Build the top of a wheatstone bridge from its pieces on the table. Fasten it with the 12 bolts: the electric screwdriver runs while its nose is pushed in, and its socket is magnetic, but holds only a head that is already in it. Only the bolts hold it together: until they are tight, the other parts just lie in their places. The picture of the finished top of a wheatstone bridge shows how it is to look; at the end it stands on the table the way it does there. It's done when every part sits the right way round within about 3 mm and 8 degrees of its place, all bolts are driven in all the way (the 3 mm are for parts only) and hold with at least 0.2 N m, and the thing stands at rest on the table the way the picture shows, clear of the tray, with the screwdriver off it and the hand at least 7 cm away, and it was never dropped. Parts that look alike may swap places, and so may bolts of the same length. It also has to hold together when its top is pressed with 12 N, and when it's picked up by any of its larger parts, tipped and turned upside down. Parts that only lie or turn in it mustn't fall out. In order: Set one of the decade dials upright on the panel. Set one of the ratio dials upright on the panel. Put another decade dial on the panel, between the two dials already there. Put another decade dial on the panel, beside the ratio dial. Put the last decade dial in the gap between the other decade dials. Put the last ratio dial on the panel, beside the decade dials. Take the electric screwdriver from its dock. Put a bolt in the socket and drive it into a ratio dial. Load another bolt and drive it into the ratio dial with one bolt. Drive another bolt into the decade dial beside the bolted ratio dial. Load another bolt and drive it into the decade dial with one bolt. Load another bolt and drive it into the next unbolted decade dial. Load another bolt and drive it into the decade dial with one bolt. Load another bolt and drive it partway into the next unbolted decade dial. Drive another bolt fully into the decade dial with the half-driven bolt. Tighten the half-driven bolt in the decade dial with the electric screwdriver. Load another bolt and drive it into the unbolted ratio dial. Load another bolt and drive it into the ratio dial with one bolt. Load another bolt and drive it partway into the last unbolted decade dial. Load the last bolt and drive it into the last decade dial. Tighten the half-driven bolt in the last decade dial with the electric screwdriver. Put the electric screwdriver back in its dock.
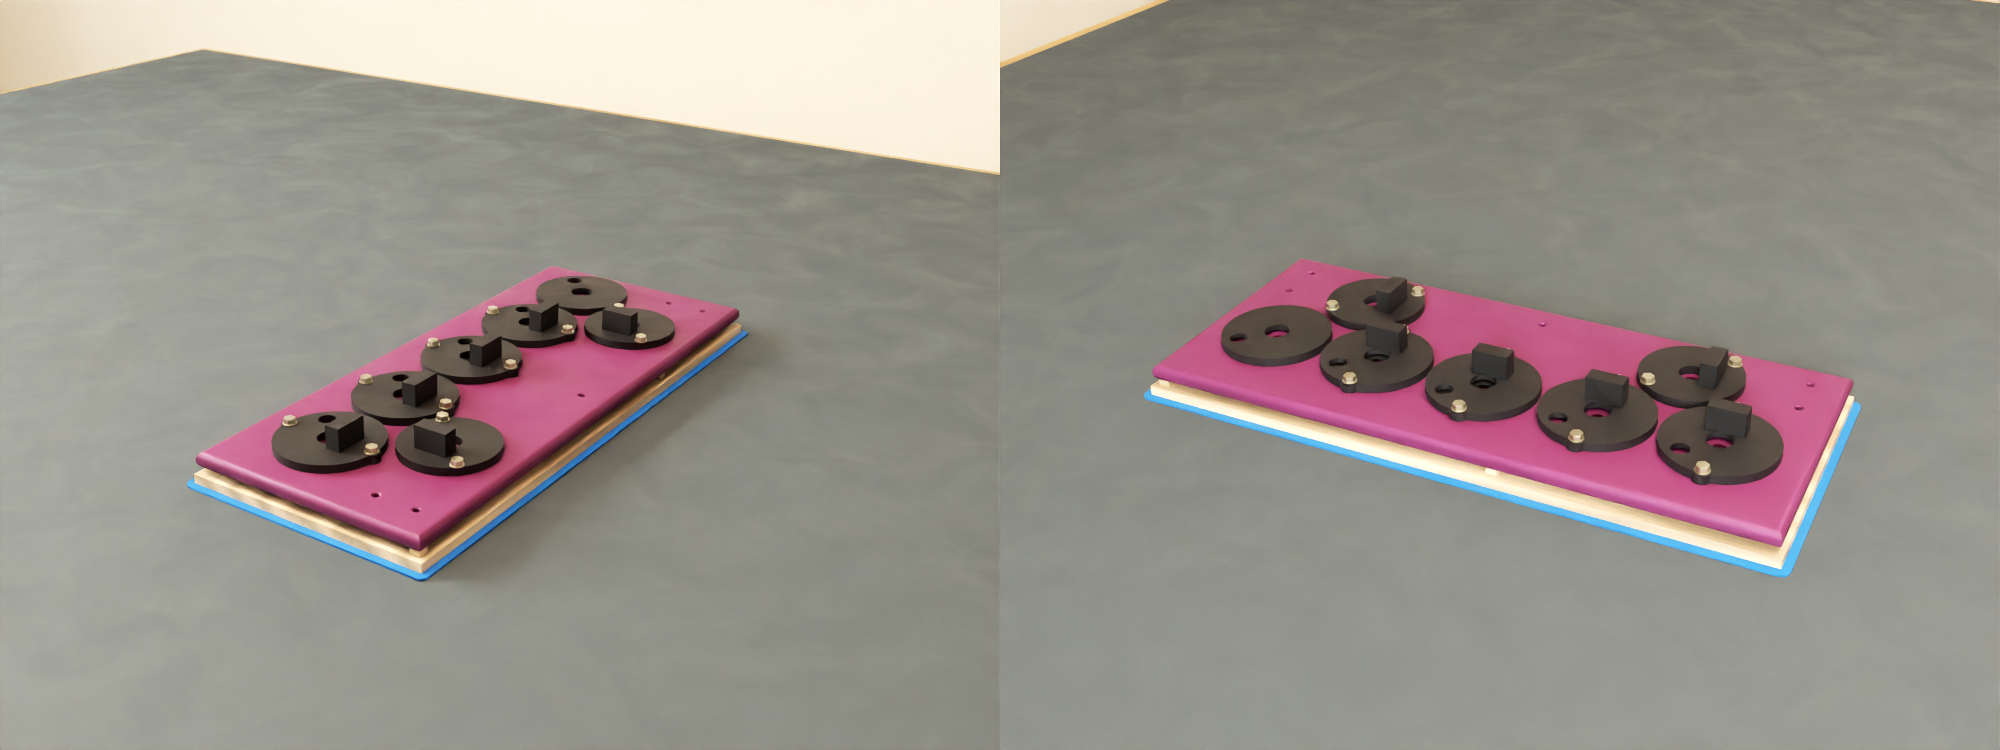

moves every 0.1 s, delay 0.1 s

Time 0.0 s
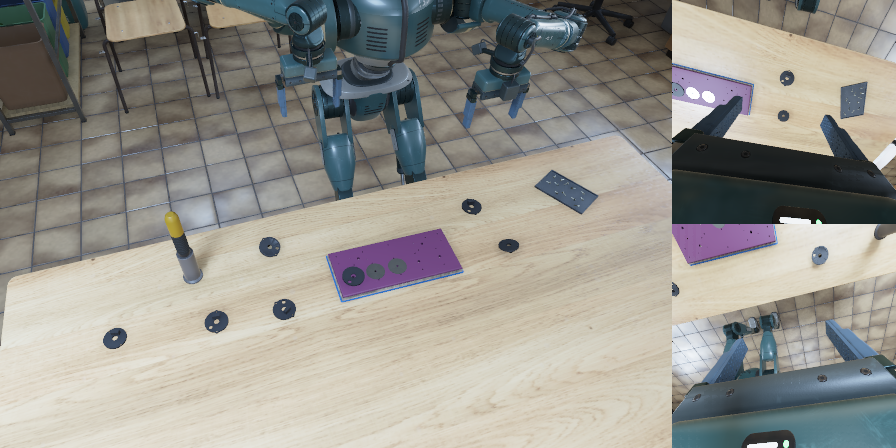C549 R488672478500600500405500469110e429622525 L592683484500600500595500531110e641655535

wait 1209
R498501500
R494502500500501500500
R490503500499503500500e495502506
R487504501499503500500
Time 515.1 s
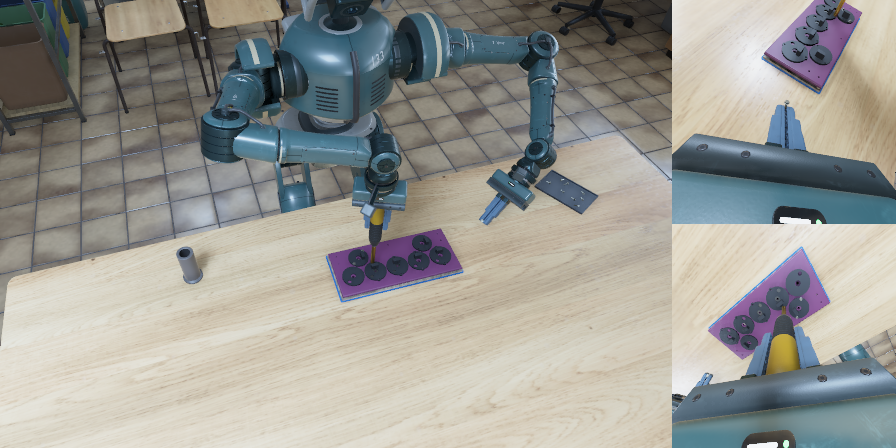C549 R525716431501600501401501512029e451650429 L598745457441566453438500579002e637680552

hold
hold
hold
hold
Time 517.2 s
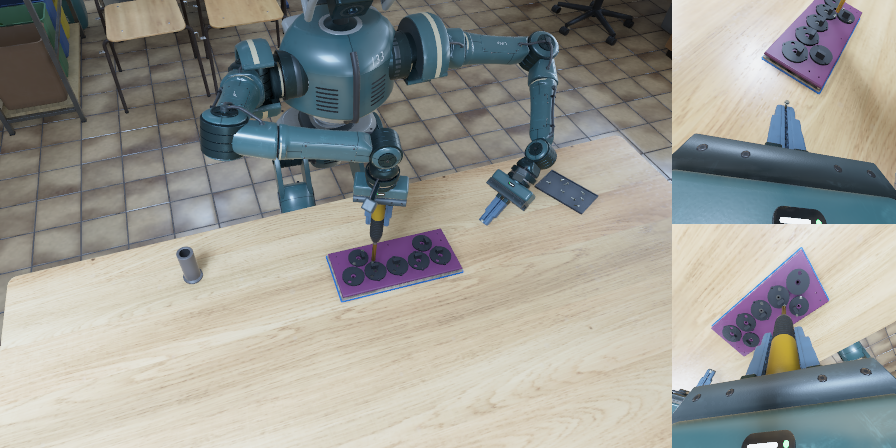C549 R526711431501600502401501512029e451648429 L598745457441566453438500579002e637680552

R521482504503500495500
R529486507505500494500
R535489510506500493500
R538491509506500492500e522502502
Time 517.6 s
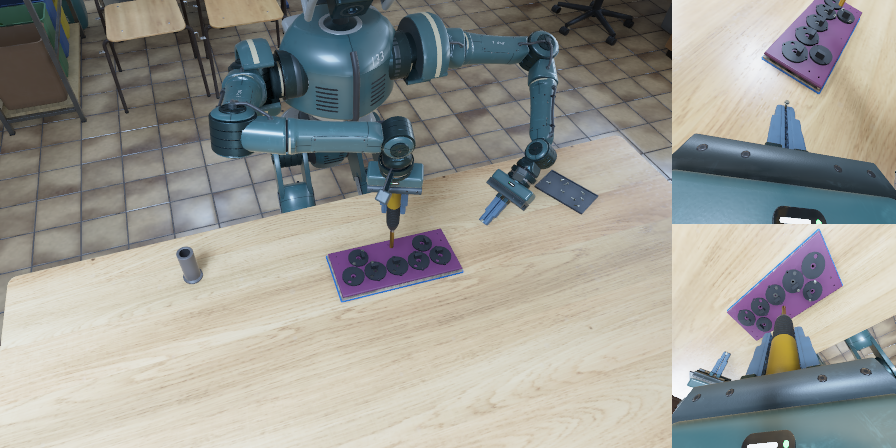C549 R536704433509599508401508512029e455647430 L598745457441566453438500579002e637680552

R537492509506500492500 Le501497498
R537492509505500492500
R537493509505500491500 L501499500500500500500
R537494509506500491500 L500501500
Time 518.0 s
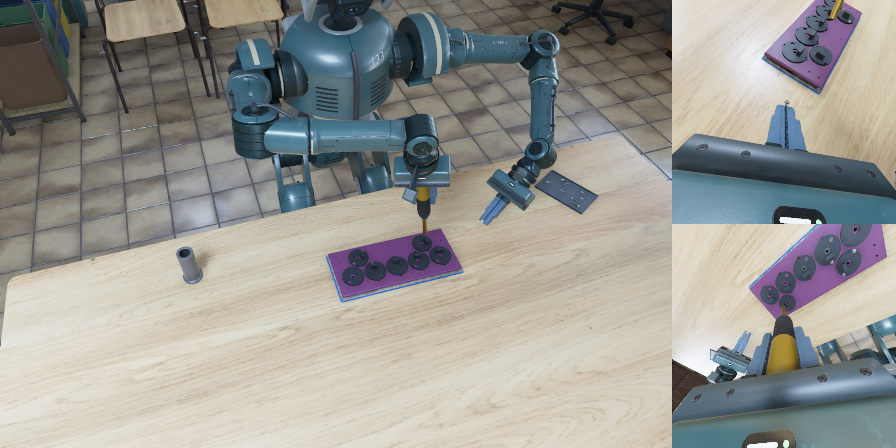C549 R552701437520597516403518513029e466649431 L598745457441566453438500579002e637679552

R537494509507500492500
R536495508506500492500
R535497508506500492500
R529502509505500492500
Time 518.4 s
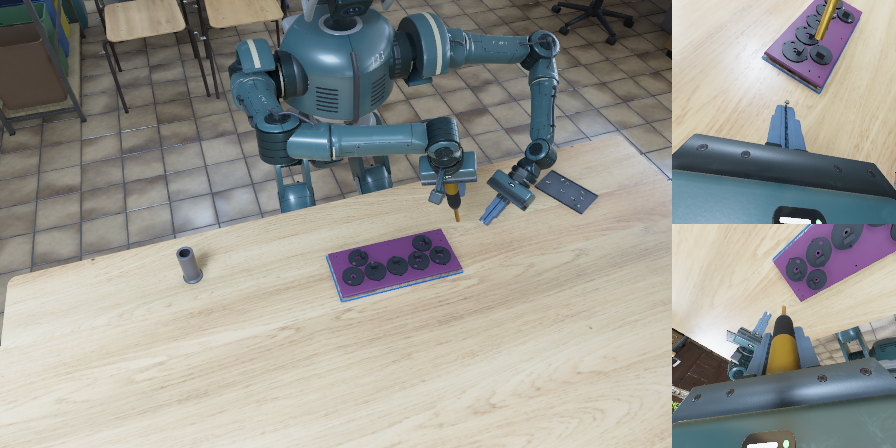C549 R569699441532591525406529515029e476653432 L598745457441566454438500579002e637679552

R523506508504500493500
R514508505503500495500
R507507504502500497500
R503504502
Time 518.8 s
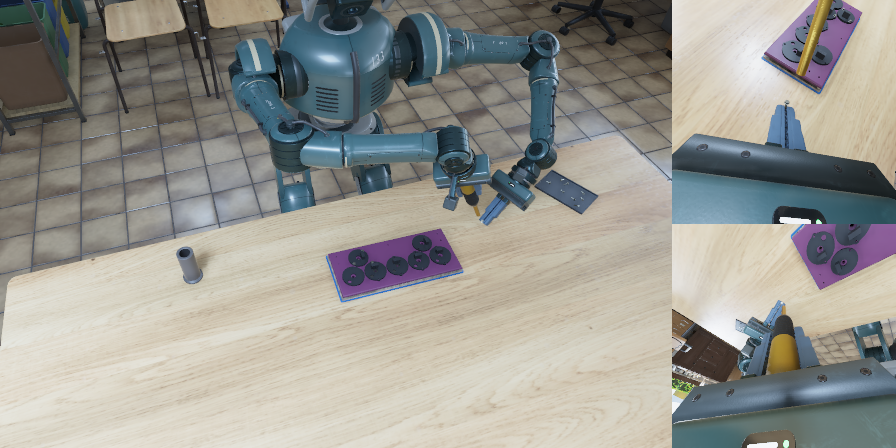C549 R578702444540587531408536517029e481659433 L598745457441566454438500579002e637679552

hold
hold
hold
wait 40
L498497500
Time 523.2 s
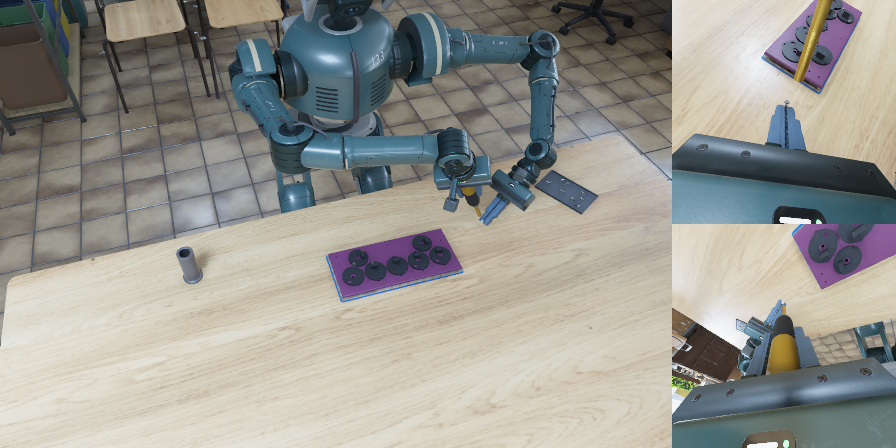C549 R578703444540586531408536517029e482660433 L598745457441566454438500579002e637679552

L496492499
L494488497
L493486496
L494488496
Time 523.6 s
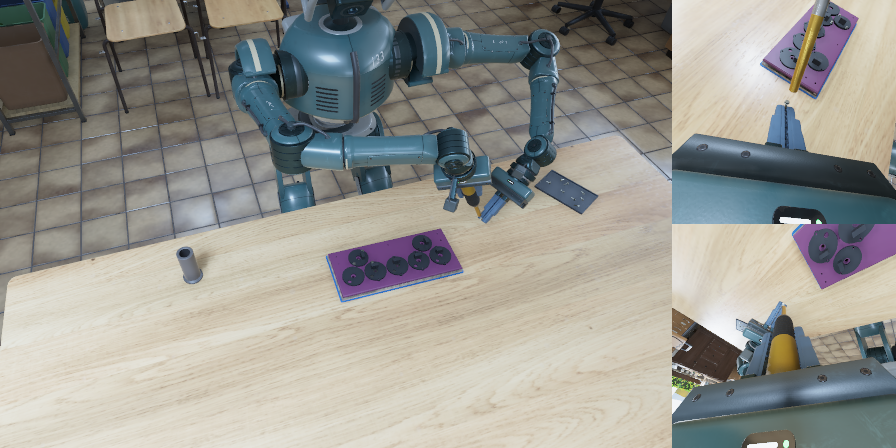C549 R578703444540586531408536517029e482660433 L596741456441566454438500579002e637678552

L496492498
L497495499
L498497500
R500500500497494497500 L499497500
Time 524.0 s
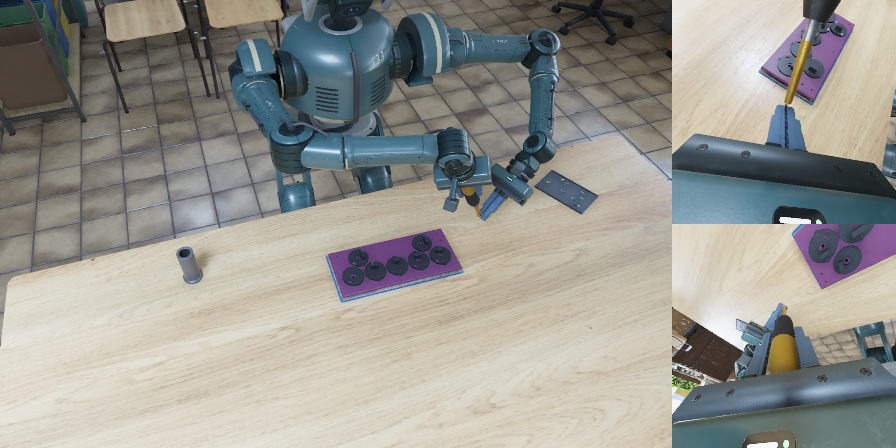C549 R578703444540586531408536517029e482660433 L595738456441566454438500579002e637678552

R500501500494485494500 L499497500
R500501500492481493500 L499498500
R501502500491481493500 L499499499
R501502501491481493500
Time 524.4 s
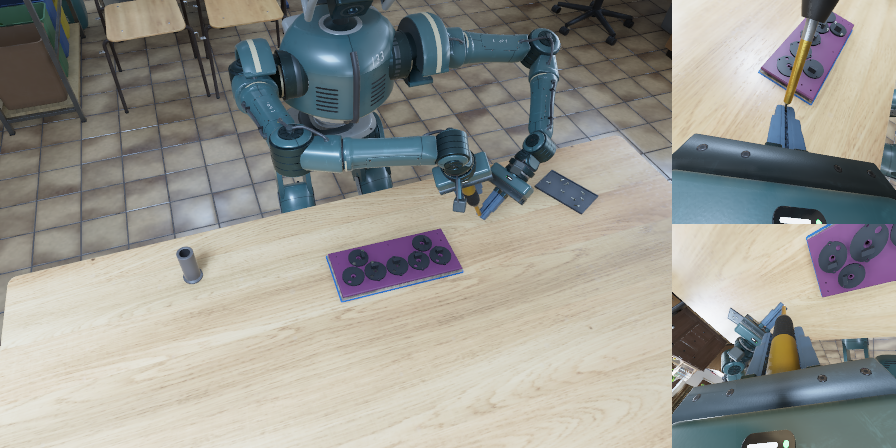C549 R578703444540586532411544494029e482661433 L594737456441566454438500579002e637678552

R501502501491480493500
R500502500491480493500
R500502500491481493500
R501502500494487496500 L499498500
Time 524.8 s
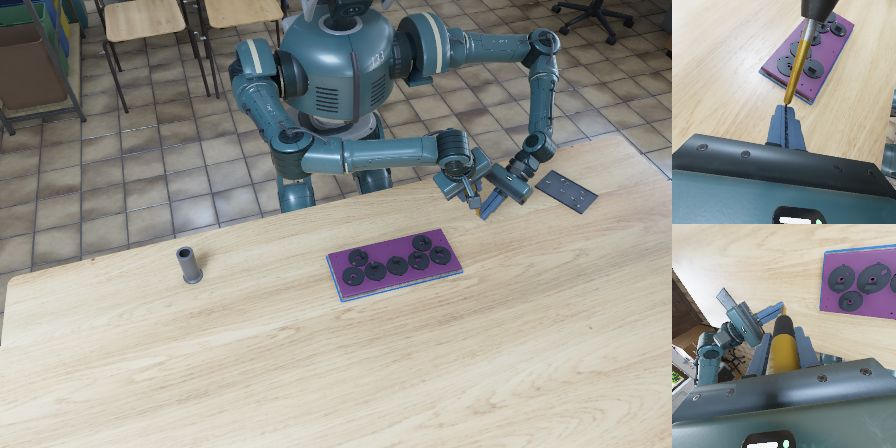C549 R578703444540586532422550462029e482663433 L594738456441566454438500579002e637678552

R501502500497495498500 L499497500
R501501501499499499500
hold
hold
R501502500
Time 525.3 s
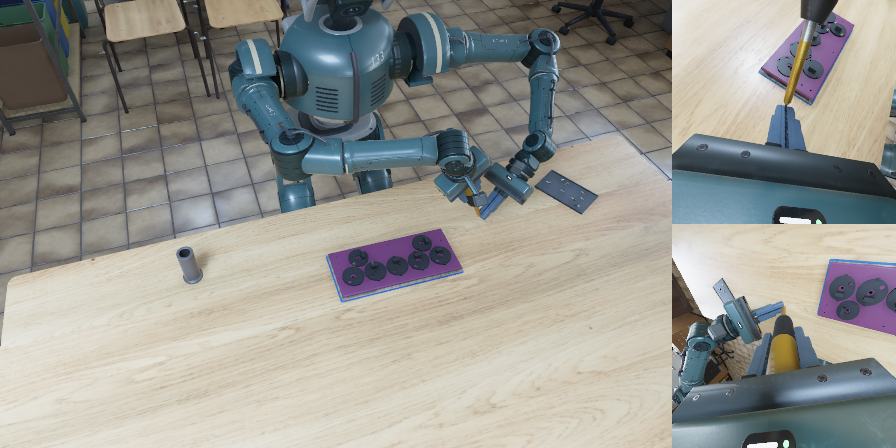C549 R578703444539586532427550454029e482664433 L594737456441566454438500579002e637678552

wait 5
L500499500
L500500500
hold
R500501500500502501500 L499499499
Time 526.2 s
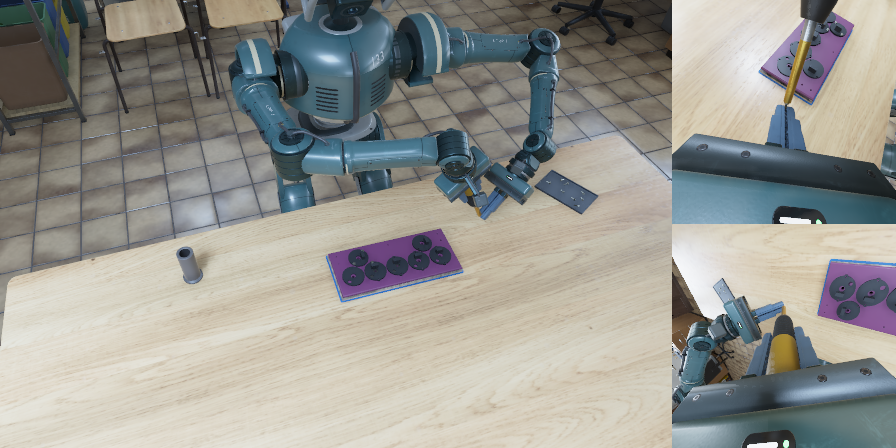C549 R578703444539586532427551454029e482664433 L595738456441566454438500579002e637678552

R500501500504510503500
R500501500507517506500
R501500501508519507500e500493501
R501500501509520507500
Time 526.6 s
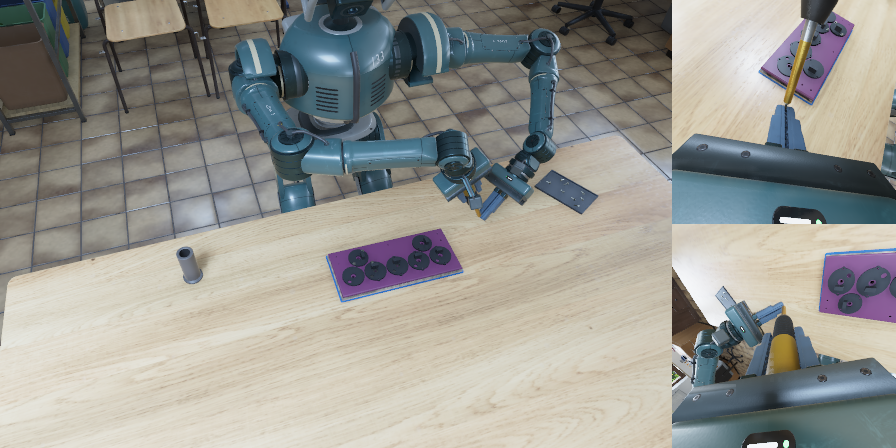C549 R578703443540586532419549467029e482663433 L594737456441566454438500579002e637678552

R500500501509520507500 L501499501
R500500501507516505500
R500500500500499500500
R501500500492484495500
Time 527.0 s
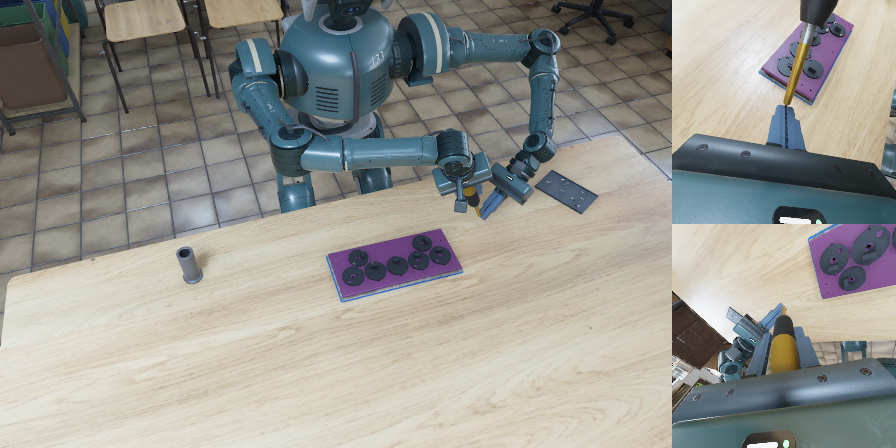C549 R578703444540586531410543497029e482661433 L595737456441566454438500579001e637678552

R500500500489477492500
R500500500489476492500
R500500499489476492500
R500500499490479492500
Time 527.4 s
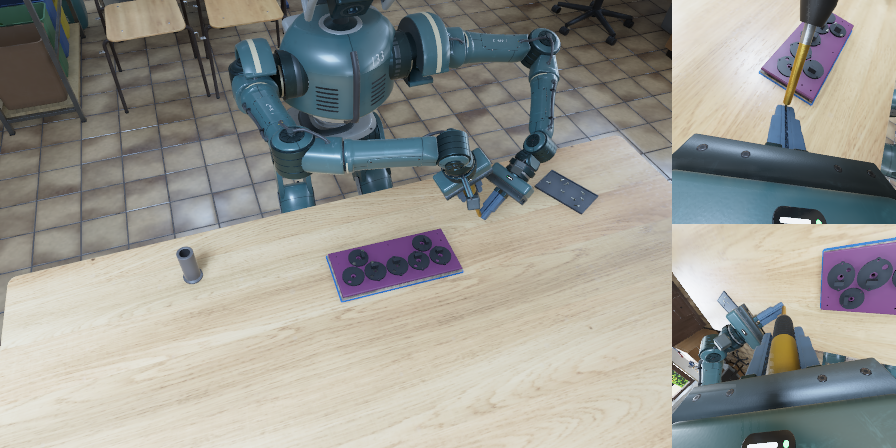C549 R578703444540586532420549465029e482663433 L595737456441566454438500579002e637678552

R500500500494488496500 L499499500
R500500500498496499500 L498498500
hold
hold
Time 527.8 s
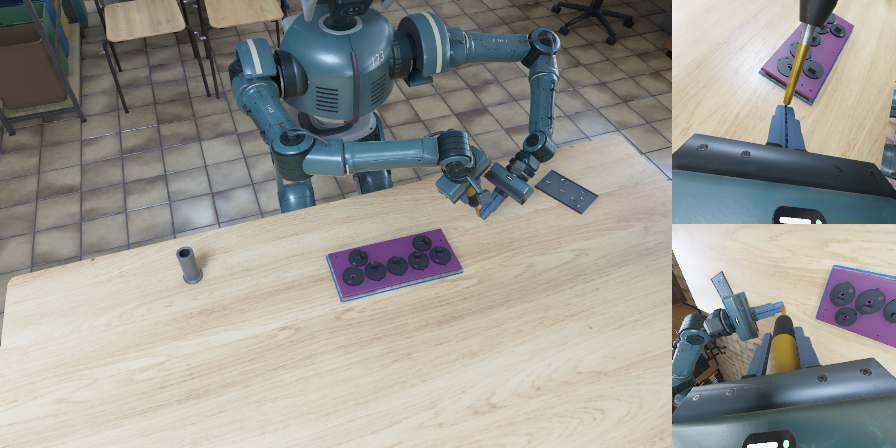C549 R578703444539586532433550446029e483664433 L594737456441566454438500579001e637678552

hold
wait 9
L500499500
hold
hold
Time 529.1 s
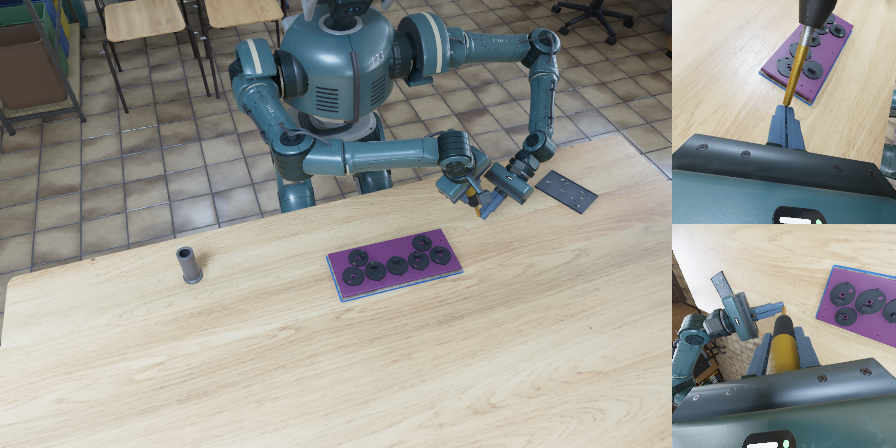C549 R578703444539586532433551446029e483664433 L594737456441566454438500579001e637677552

hold
hold
hold
hold
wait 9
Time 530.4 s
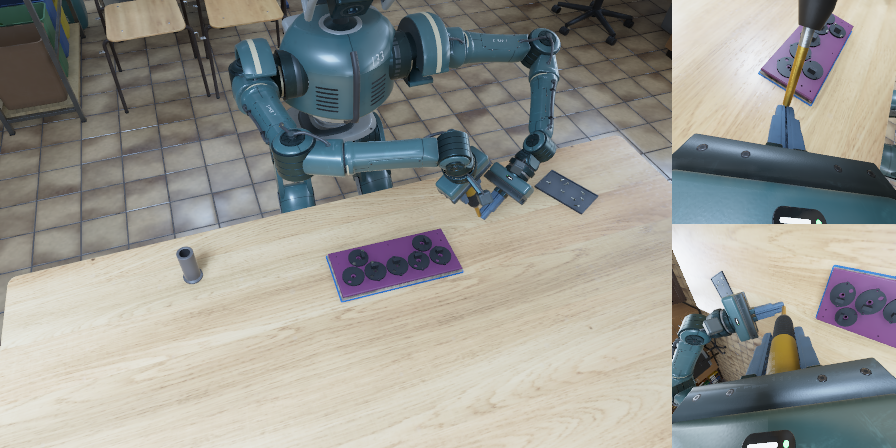C549 R578703444539586532433551446029e483664433 L594737456441566454438500579000e637677552

hold
hold
hold
hold
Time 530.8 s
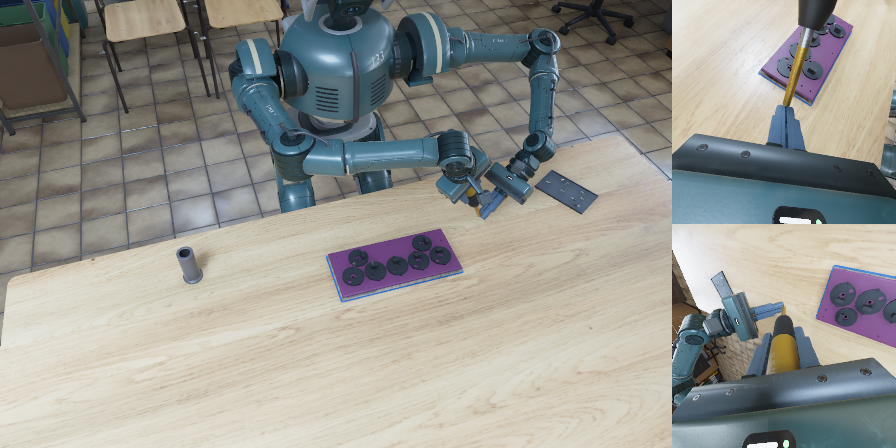C549 R578703444539586532433551446029e483664433 L594737456441566454438500579000e637677552

hold
hold
hold
hold
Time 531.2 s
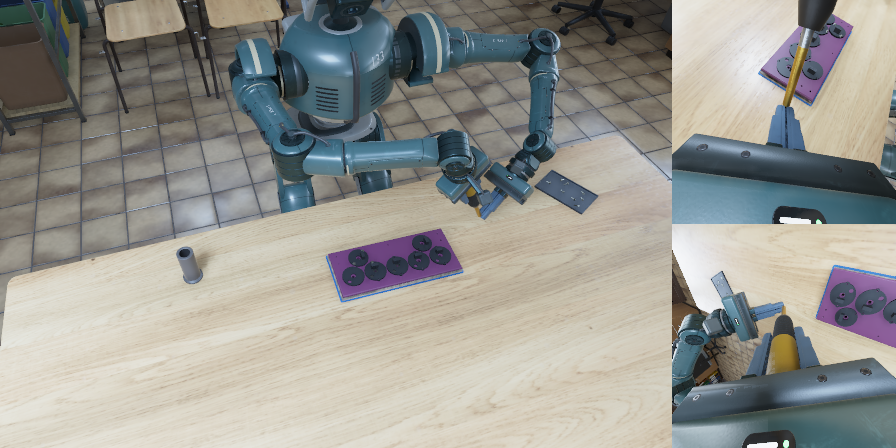C549 R578703444539586532433551446029e483664433 L594737456441566454438500579000e637677552

hold
L500500500500500500515
hold
hold
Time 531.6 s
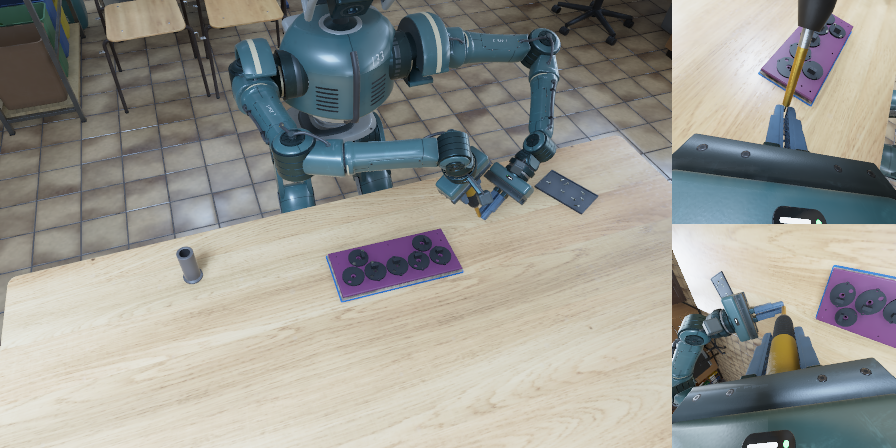C549 R578704443539586532433550446029e483664433 L594737456441566454438500579009e637678552

hold
hold
L503498503
L508496507
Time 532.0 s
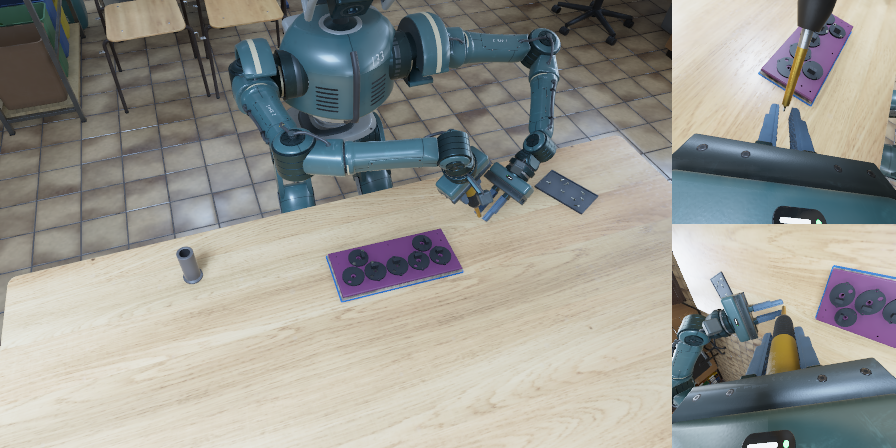C549 R578704444539586532433550446029e483664433 L594737456441566454438500579016e637678552

R498496499500501501500 L509495508
R494493497500503502500 L507496505501500500494
R487491493499506505500 L511498506505499500500
R480490490499509508500 L520500510510496499500
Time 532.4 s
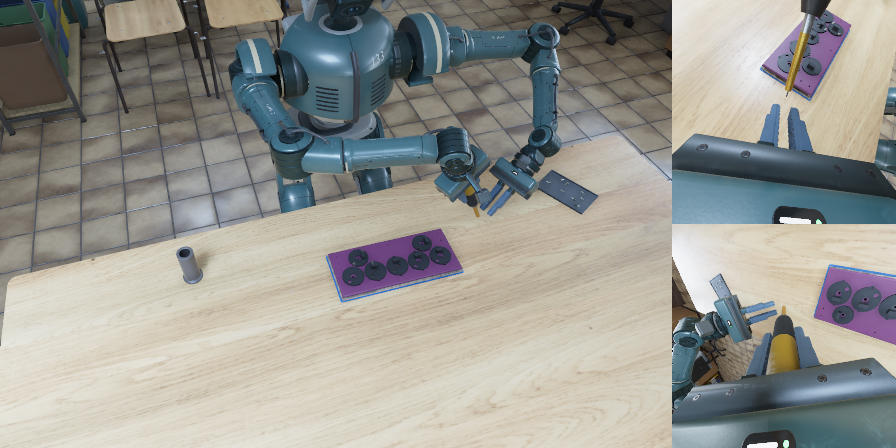C549 R577702443538588530430548448029e482663433 L598735459441567455438499578009e637675555

R473492486500512510500 L530503516517493498500
R468495483499514511500e481483496 L538506520523491498500
R465497482498515512500 L545508522527489497500
R465499482498515512500 L549509524528487495500
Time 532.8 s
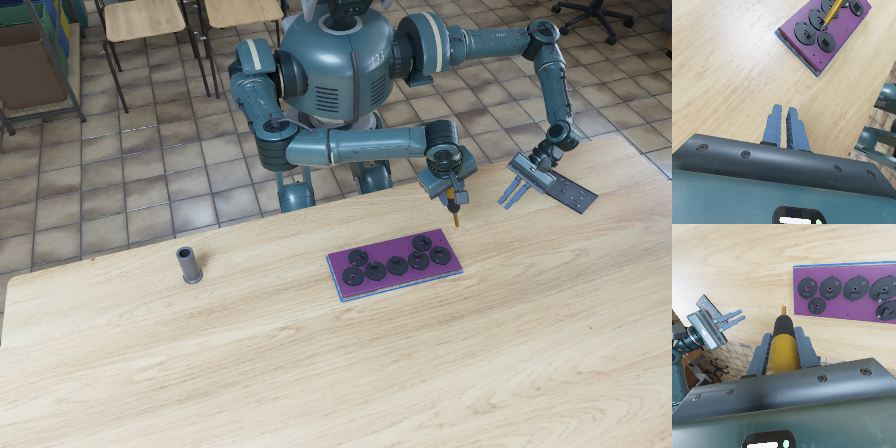C549 R564699436528593522414535462029e475657431 L613737466447579469429479568009e636674556

R465501482498515511500 L550509525528485493500
R465502480497516510500 L550508525528484491500
R466503480496516510500 L549508524527484489500
R467503482496516510500 L549508522526484488500
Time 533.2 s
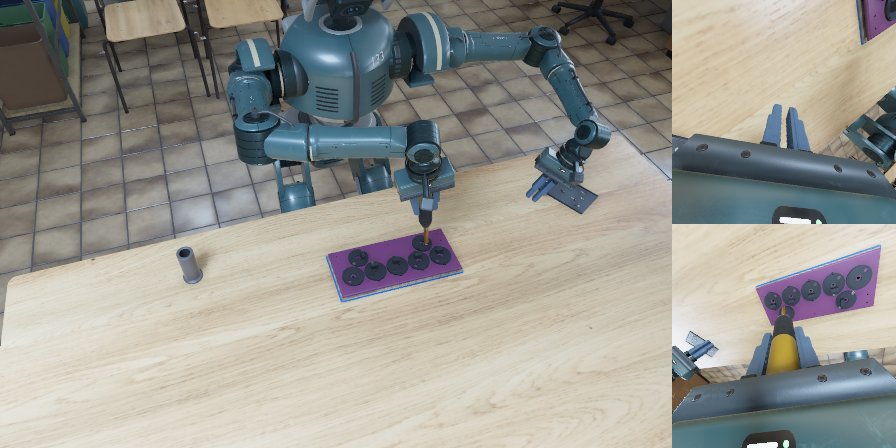C549 R548700428517598513403519483029e466652430 L635740477461592495414466537009e637676552

R466505483496515510500 L550507523525483486500
R465506483495514509500e481490501 L551505525524483484500
R469509486496512507500 L550506525522484483500
R477512489497509504500 L547509523519485483500e500505479
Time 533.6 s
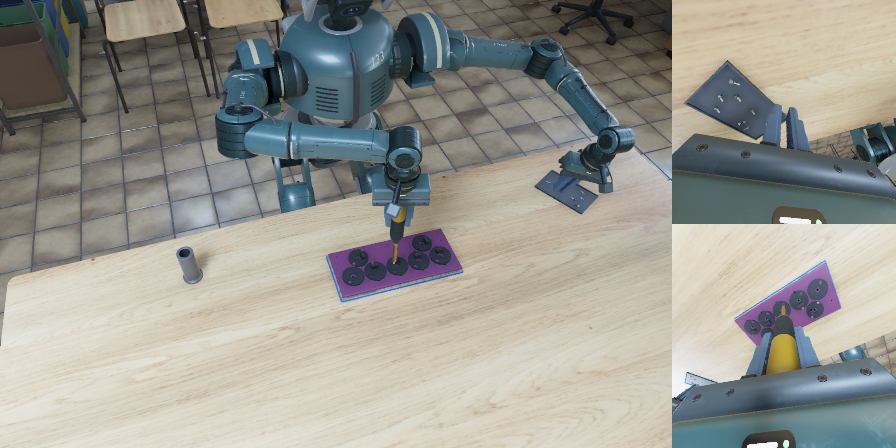C549 R533703421505600503400504505029e458648430 L657743487479595522402478502009e638680544

R486514493498505503500 L543511520515488486500
R494512497 L538511518511492489500
R498507499 L529511513507496493500
R500502500 L519508507
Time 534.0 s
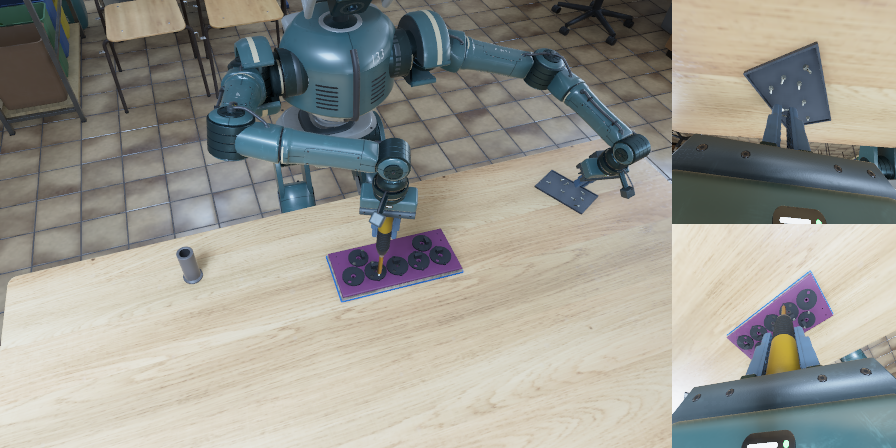C549 R528709418501600501401501511029e454648429 L675747496491592539401498483009e637682536

L510505503501500498500
hold
R500498500
hold
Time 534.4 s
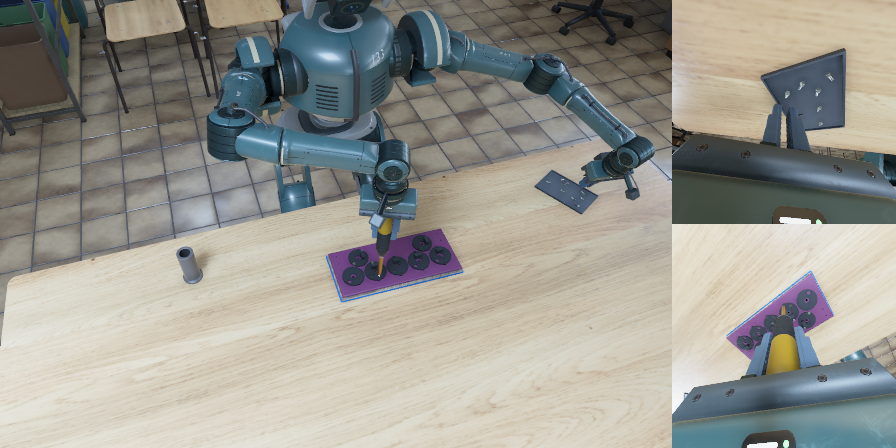C549 R528709418501600501401501511029e454649429 L678749497493591540402500483009e637684533

hold
R500499500500501500500
hold
hold
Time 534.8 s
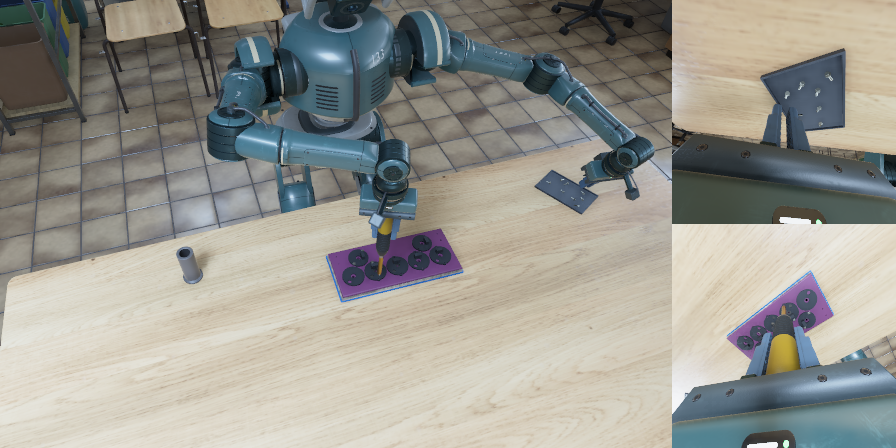C549 R528709418501600501401501512029e454648429 L678749497493591540401500483009e637684533

hold
hold
hold
hold
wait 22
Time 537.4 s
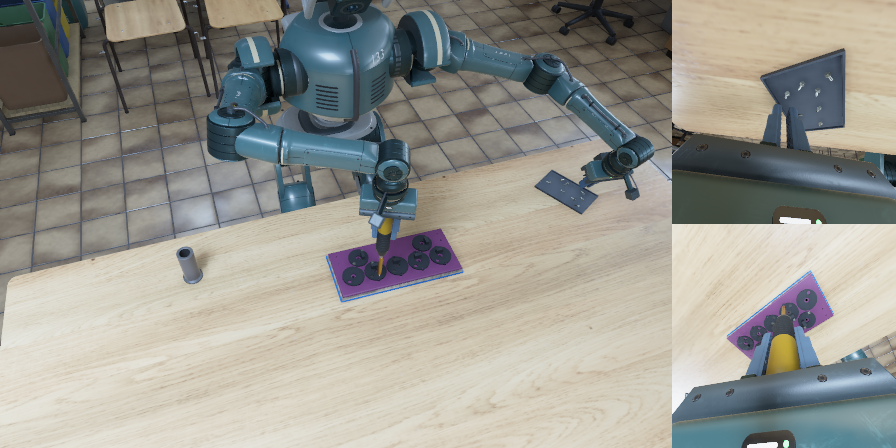C549 R528709418501600501401501512029e454648429 L678749497493591540401500483009e637684533

hold
hold
hold
hold
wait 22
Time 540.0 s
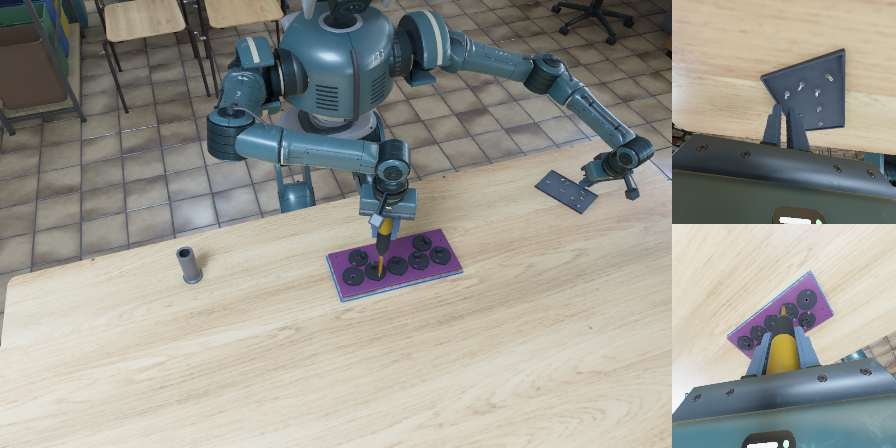C549 R528709418501600501401501512029e454648429 L678749497493591540401500483009e637684533

hold
hold
hold
hold
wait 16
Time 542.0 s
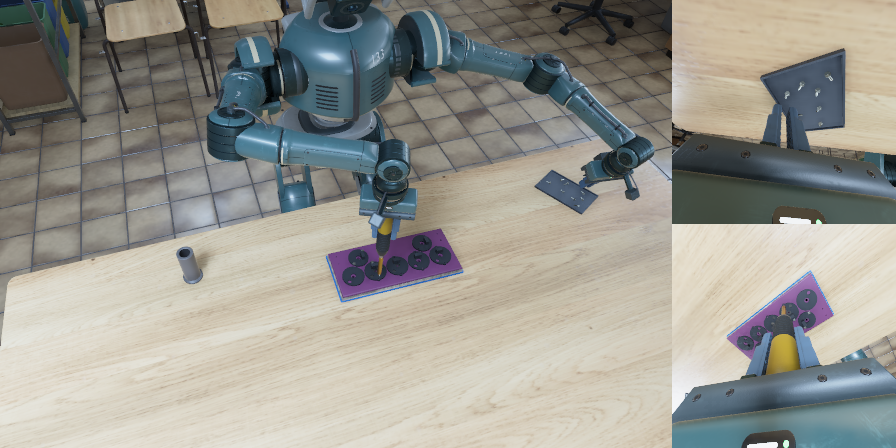C549 R528709418501600501401501512029e454648429 L678749497493591540401500483009e637684533

hold
hold
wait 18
R500500500 L500501500
R500502501 L500503500
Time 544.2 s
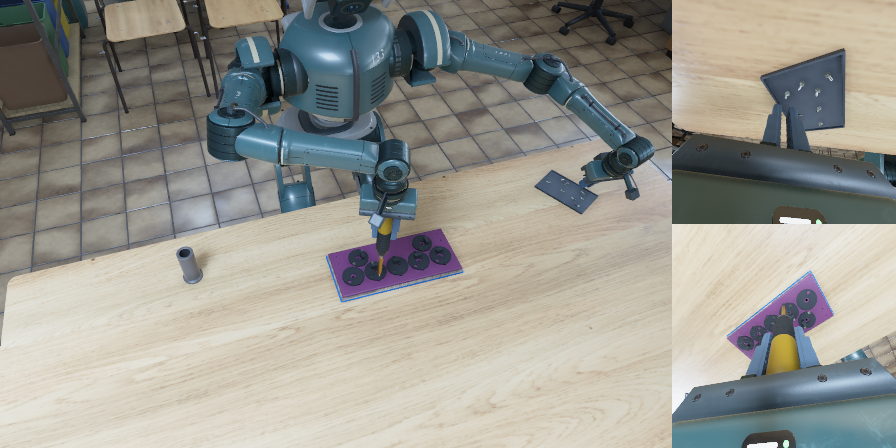C549 R528709418501600501401501512029e454648429 L678749497493591540401500483009e637684533

R501505501 L500506500
R501506501 L499508501
R500506502 L499509501
R500504501 L500508500499499500500
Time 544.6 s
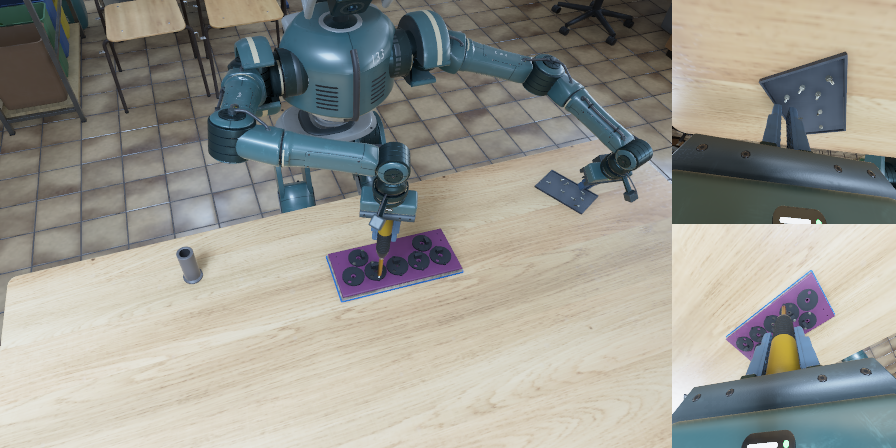C549 R528711418501600501401501512029e454649429 L678752497493591540401500483009e637685533

R500502499 L500507500
R500501499 L499505500500500500500
R500501500 L499503500
R500501500
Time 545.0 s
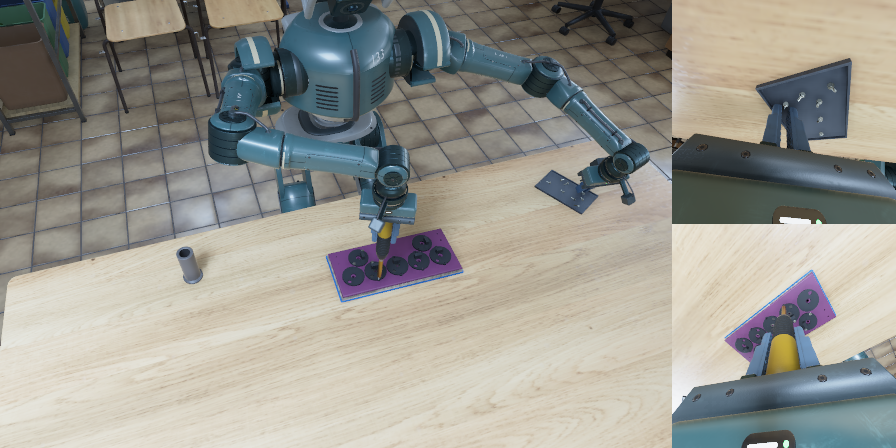C549 R528713418501600501401501512029e454650428 L678755497493591540402500482009e636686533

hold
hold
L500501500500500500491
hold
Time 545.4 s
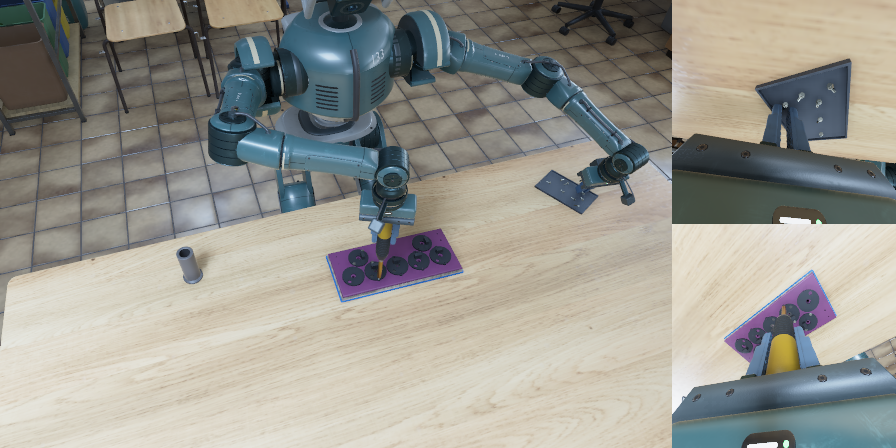C549 R528713418501600501401501512029e454651428 L678755497493591540402500482009e636686533

hold
hold
hold
hold
